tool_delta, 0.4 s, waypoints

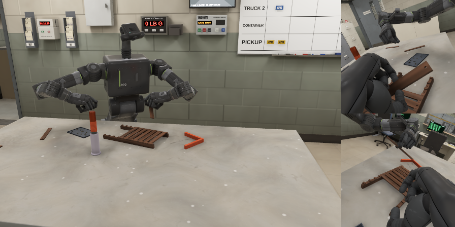R -429 466 1486, 30 89 34, 95 -30 -4, 18, tips 17 24 106, 17 70 108, 6 43 74, -10 40 66, -21 39 60. L -119 469 1542, -51 82 24, 84 44 31, 7, tips 17 -31 106, 18 -62 108, 7 -45 63, -10 -43 56, -22 -42 51. Base. Camera 618, 0 31 95, 100 1 0

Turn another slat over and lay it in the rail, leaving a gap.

R490442508516489485501t499500501i500500500m500500500r500500500l500500500 L498509518471488516493t500496498i501506498m500500500r500501500l501501501 B500500500
